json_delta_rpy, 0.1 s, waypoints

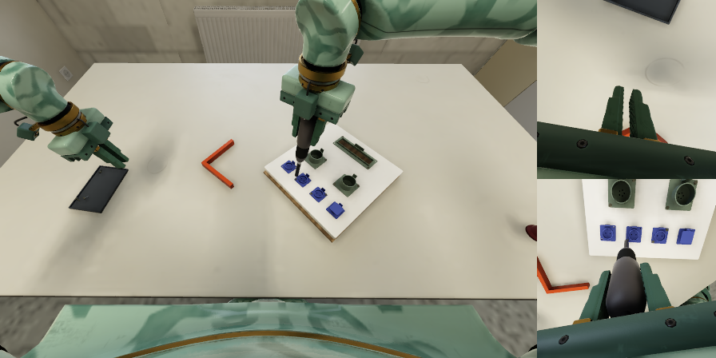R 471 -79 210, 1 0 -100, -57 -82 0, 34. L 474 377 114, 0 -18 -98, 100 -6 1, 9. Base. Head 0 58. Camera 174 0 510, 53 0 -85, 0 -100 0

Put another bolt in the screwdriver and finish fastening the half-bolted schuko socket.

{"right": {"position": {"x": -1.4, "y": -0.1, "z": -0.9}, "rotation": {"roll": 0.2, "pitch": 0.3, "yaw": -0.5}, "grip": 0.00}, "left": {"position": {"x": -18.9, "y": 73.9, "z": -17.5}, "rotation": {"roll": 6.4, "pitch": 2.3, "yaw": 30.5}, "grip": 0.09}, "base": {"forward": -0.1, "left": 0.0, "turn_left": 0.0}, "head": {"pan": 0.2, "tilt": 0.0}}
